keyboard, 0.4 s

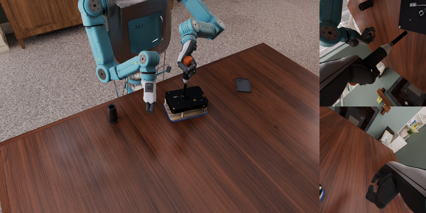R -32 804 765, 1 100 5, -5 5 -100, 2, tips 17 35 106, 18 60 108, 6 43 74. L 153 637 809, 56 27 -78, 83 -24 51, 0, tips 37 -65 102, 20 -34 73, 5 -34 72. Base. Camera 1698, 0 72 70, 100 0 0

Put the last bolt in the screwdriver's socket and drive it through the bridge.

B 0 12 0.0
